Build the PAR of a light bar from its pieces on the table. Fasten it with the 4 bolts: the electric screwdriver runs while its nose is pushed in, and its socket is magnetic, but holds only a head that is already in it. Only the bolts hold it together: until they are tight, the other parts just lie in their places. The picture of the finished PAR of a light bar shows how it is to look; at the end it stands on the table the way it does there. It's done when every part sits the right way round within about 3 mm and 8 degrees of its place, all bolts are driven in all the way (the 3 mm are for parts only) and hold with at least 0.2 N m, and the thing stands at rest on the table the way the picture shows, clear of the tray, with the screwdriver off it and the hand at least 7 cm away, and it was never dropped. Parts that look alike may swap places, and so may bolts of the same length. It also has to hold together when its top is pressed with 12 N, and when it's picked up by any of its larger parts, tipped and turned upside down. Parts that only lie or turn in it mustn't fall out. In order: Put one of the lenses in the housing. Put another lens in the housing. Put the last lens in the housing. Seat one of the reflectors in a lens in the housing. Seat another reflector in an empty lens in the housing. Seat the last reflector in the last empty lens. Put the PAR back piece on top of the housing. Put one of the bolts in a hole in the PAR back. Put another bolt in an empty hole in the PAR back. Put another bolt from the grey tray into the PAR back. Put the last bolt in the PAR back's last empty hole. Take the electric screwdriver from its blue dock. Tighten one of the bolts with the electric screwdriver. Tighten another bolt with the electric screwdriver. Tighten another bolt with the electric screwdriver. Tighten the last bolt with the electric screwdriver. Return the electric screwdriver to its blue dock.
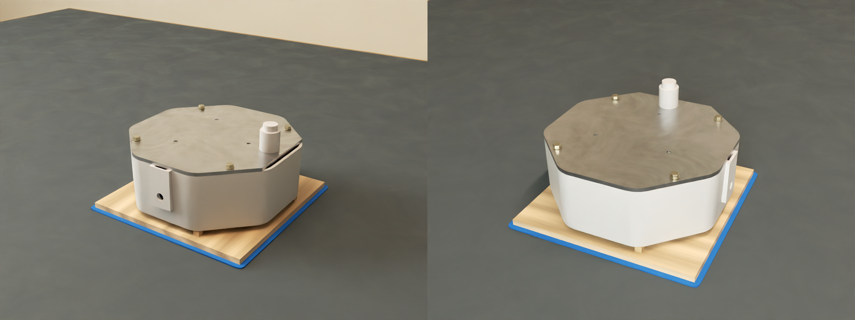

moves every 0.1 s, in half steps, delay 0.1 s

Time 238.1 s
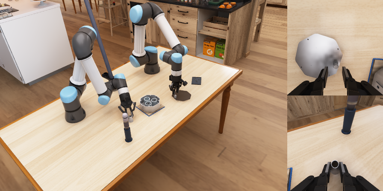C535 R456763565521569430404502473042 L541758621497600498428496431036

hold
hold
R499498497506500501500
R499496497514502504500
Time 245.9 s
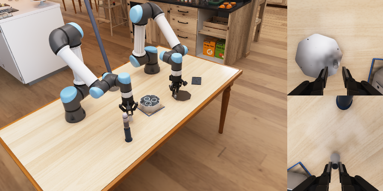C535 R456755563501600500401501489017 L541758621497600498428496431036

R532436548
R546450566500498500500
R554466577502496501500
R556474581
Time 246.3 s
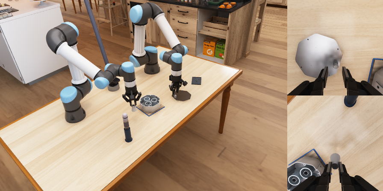C535 R466741577501600499401501488017 L541758621497600498428496431036

R557484579503498499500
R559492580
R557502579501498498500
R555510576501496498500
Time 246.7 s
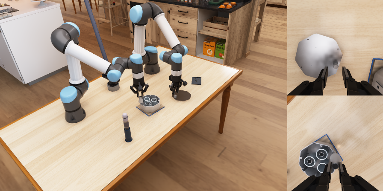C535 R478739594500600499401500486017 L541758621497600498428496431036

R544516562
R531520545
R518516525
hold
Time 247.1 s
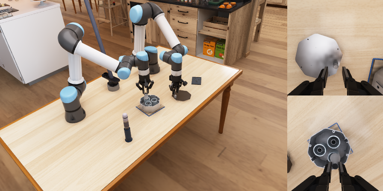C535 R485742604500600500401500485017 L541758621497600498428496431036

hold
hold
hold
R502500501
hold
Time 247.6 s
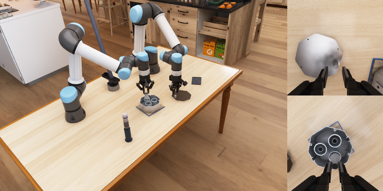C535 R486742605501600500401501485017 L541758621497600498428496431036

hold
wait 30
R501502498502500501500
R499504497
R499506497
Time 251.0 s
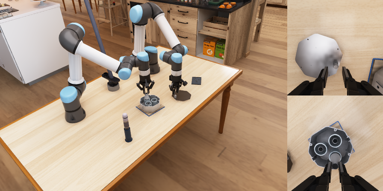C535 R486743605501600501401501485017 L541758621497600498428496431036

R500508500
R500514500
R500520500
R500524500
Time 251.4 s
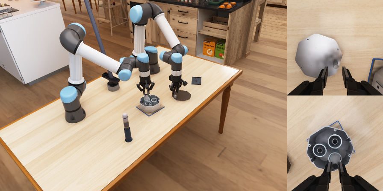C535 R486746605500600501401501485017 L541758621497600498428496431036

R500526500
R499526502
R500524500
R500518500
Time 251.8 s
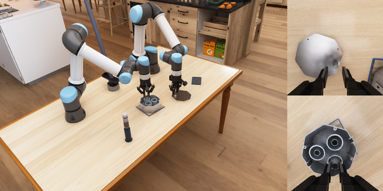C535 R486752605500600501401501485017 L541758621497600498428496431036

R500514500
R500510500
R500506500500500500515
R500502500500500500508
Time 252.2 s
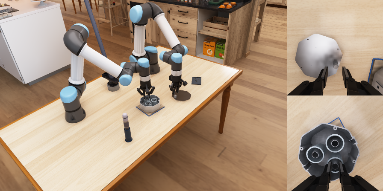C535 R486754605501600501401501485017 L541758621497600498428496431036

hold
hold
hold
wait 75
L500500500500500500503
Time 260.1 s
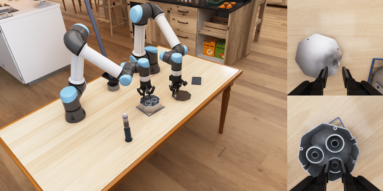C535 R486754605501600501401501485025 L541758621497600498428496431036

R500488500 L499512497501500498503
R500472500500500500505 L498526496501500498488
R499450495500498500500 L497534498
R496428488500496500500 L498534499
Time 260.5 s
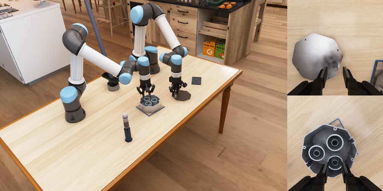C535 R486750605501600501401501485030 L540762621498600498428497431039

R494414480500494500500 L499526502
R489412472500492500504
R486410461499492502500 L500500500500500500473
R483414452501494503503
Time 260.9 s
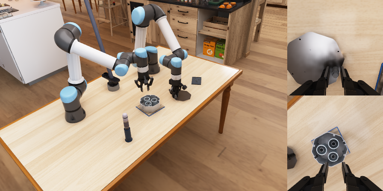C535 R483731599502600501402502480034 L540766621498600498428497431018

R481420444501494503500
R478428437499492502504
R475436430499492502500
R473444425499492502503
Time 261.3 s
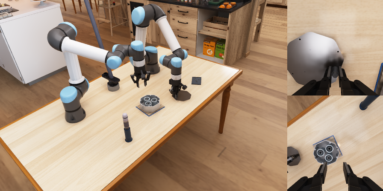C535 R478712584501600501403501474041 L540766621497600498428497431015

R470452418499492502500
R469458413499494502504
R468468410499494502500
R466476409499492502503
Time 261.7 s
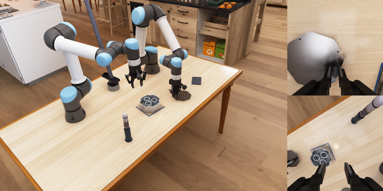C535 R471703566501600501405501469047 L540766621497600498428497431015

R466484409499492502500
R466490406499494502500
R467500405499494502500
R465508404499492502500
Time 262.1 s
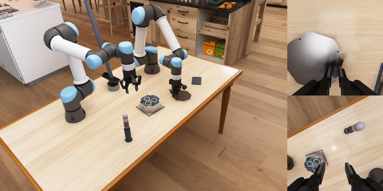C535 R465700548501600501407501464049 L540766621497600498428497431015

R466518409497492501500
R467528412497494501504
R470542418499494502500
R476550432499494502496
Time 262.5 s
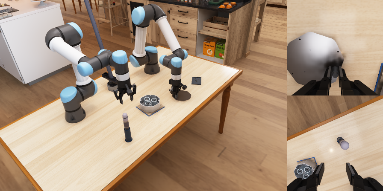C535 R457707526500600501409501459053 L540766621497600498428497431015

R481548451497494501500
R488540469497496501500
R496526484
L500500500
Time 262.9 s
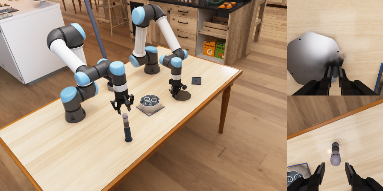C535 R454715518500600500410500456050 L540766621497600498428497431015

hold
hold
R500500500
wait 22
L500498500
L500484500
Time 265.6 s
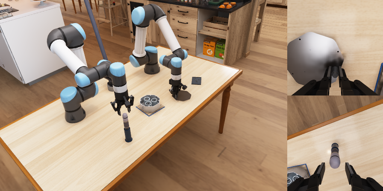C535 R454715518500600500410500456050 L540766621497600498428497431015

L498468499500498500500
L496456495500488500500
L492452490501476498500
L486458489503470499500
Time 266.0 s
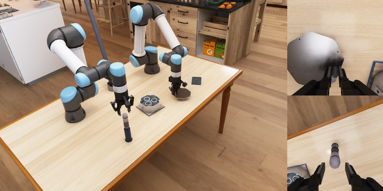C535 R454715518500600500410500456050 L540759620497600498433497426015

L482466487502466501500
L481474486500466500500
L477474484500466500500
L475478483502464501500
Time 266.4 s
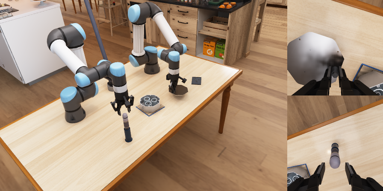C535 R454715518500600500410500456050 L535752617498600498454497411015

L476482481502464501500
L474484477501466498500
L473488479501466498500
L473488479500466500500
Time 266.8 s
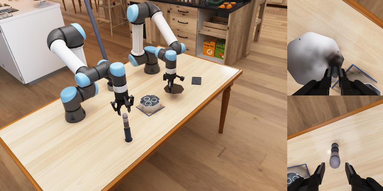C535 R454715518500600500410500456050 L529748612498600498483498401015

L473488479500466500500
L470490480500466500500
L470490480500466500500
L470490480502466501500
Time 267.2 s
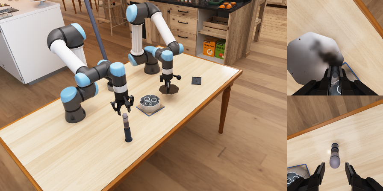C535 R454715518500600500410500456050 L523746608498600498506498400015

L471492478502466501500
L471494478500466500500
L471496478501464498500
L471494478501466498500
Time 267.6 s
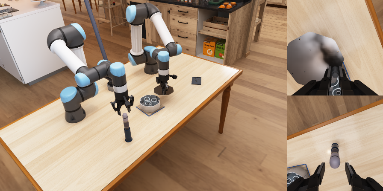C535 R454715518500600500410500456050 L516744602499600499536499407015

L471492478500466500500
L471494478500466500500
L471496478502466501500
L470498480502466501500
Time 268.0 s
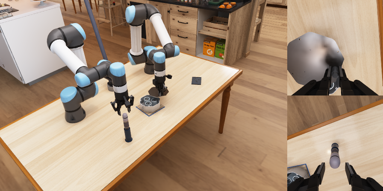C535 R454715518500600500410500456050 L510743598499600499557499418015

L473496479500466500500
L471498478500466500500
L471500478500468500500
L477500484500474500500
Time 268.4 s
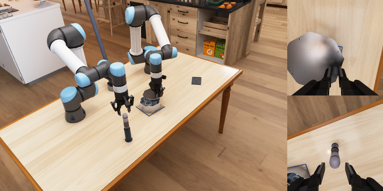C535 R454715518500600500410500456050 L503743592499600499578500438015

L484498488500480500500
hold
L498500499502498501500
hold
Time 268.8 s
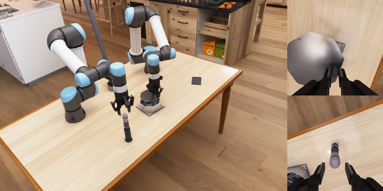C535 R454715518500600500410500456050 L501743591500600499584500445015

hold
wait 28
L498502499
L498508496
L497516493500498500500
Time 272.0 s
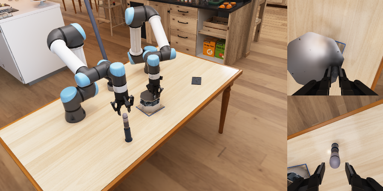C535 R454715518500600500410500456050 L501744590499600500584500445015

L494524491
L494528491
L497528493
L498524496
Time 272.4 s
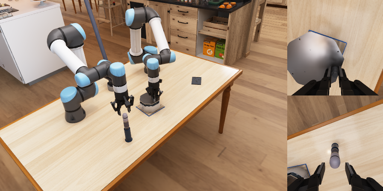C535 R454715518500600500410500456050 L500750589499600500584500446015

L498516499
L500510500
L501506498
L500504500
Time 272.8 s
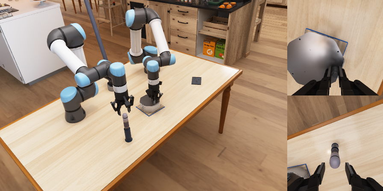C535 R454715518500600500410500456050 L500753588499600500584500446015

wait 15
L500500500
hold
hold
hold
hold
hold
hold
hold
hold
hold
hold
hold
hold
hold
L499500497
L499500497501502498500
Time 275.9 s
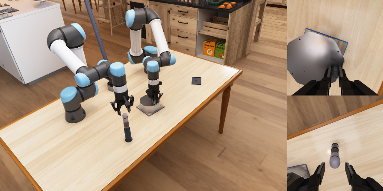C535 R454715518500600500410500456050 L500753588499600499584500446015

hold
L500500500
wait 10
L502500501
L501500503500498500500
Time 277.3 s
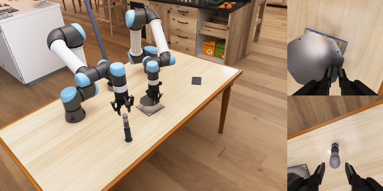C535 R454715518500600500410500456050 L500753588500600500584500446015

hold
hold
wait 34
L500500500498500499500
hold
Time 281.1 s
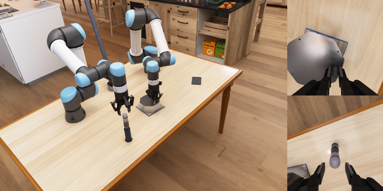C535 R454715518500600500410500456050 L500753588500600499584500446015

hold
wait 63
L500500500501500498500
hold
L498500499501502498500
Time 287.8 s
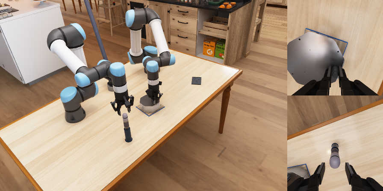C535 R454715518500600500410500456050 L500752588500600500584500446015

hold
L500500500
hold
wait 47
L500500500498500499516
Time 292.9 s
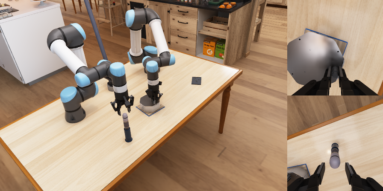C535 R454715518500600500410500456050 L500752588501600500584500445015

hold
hold
hold
L500492500
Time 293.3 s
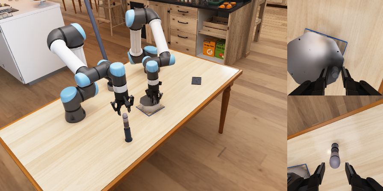C535 R454715518500600500410500456050 L500752588501600499584499445032

L500476500
L509460508500504500500
L529452522499508502500
L549452539498514503497
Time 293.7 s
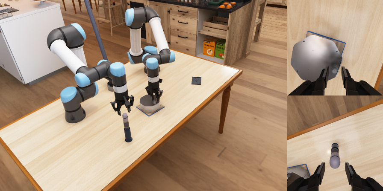C535 R454715518500600500410500456050 L502745591501600499582499443032

L564460553498518503500
L575472562496520502500
L576482563496522502500
L577490561498522503496
